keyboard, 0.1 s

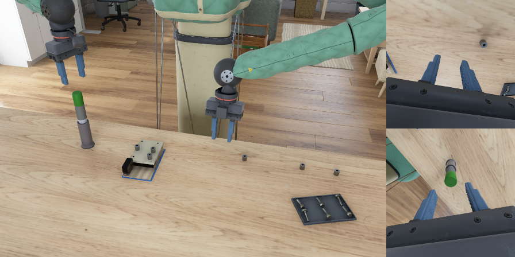R -374 456 978, 0 100 0, -56 0 -83, 56. L 91 630 899, -6 98 -17, 95 0 -32, 40. Base. Camera 721, 0 55 83, 100 0 0

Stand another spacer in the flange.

L> d18 f5 s1 i2 e3 l1
